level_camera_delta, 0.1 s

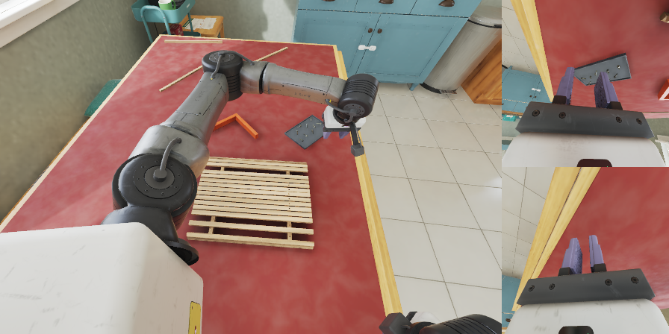R 243 483 -33, 1 100 -1, -79 0 -61, 16. L 250 465 470, 5 95 32, -100 5 2, 36. Base. Head 85 54. Camera 549, 0 81 59, 100 0 0

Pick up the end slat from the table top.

R500500500500500500500 L463495543505506497500 B500500500 E499500
